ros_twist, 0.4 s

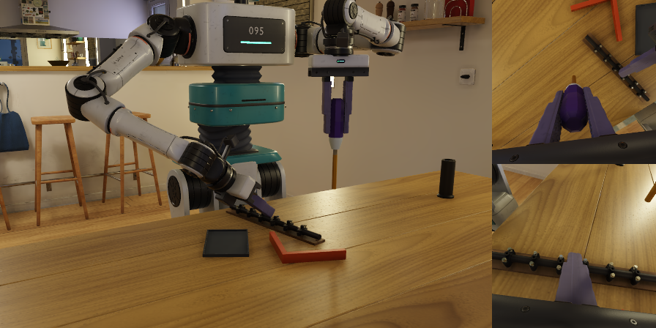R 370 -105 38, -14 79 -60, 98 17 0, 0. L 463 21 244, 0 1 -100, -48 -88 -1, 31. Base. Camera 1261 -707 379, -84 51 -20, 52 86 0

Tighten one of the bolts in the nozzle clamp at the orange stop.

right_twist: {linear: {x: 0.000, y: 0.000, z: 0.000}, angular: {x: 0.00, y: 0.00, z: 0.00}}
right_gripper: {position: 0.000}
left_twist: {linear: {x: 0.011, y: -0.178, z: -0.081}, angular: {x: 0.00, y: 0.01, z: -0.07}}
left_gripper: {position: 0.000}
cmd_vel: {linear: {x: 0.000, y: 0.000}, angular: {z: 0.000}}
